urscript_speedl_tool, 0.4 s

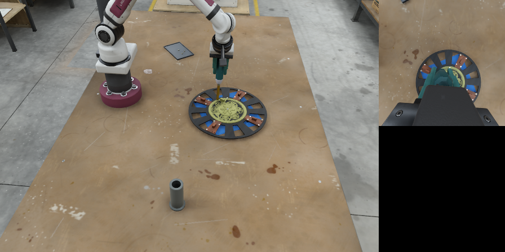R 118 652 988, 4 94 34, 99 0 -12, 28. Camera 1563, 0 69 72, 100 0 0

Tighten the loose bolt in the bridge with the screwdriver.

speedl(in_tool([-0.002, 0.000, 0.005, 0.00, 0.00, 0.00]), a=5)
rq_move(254)
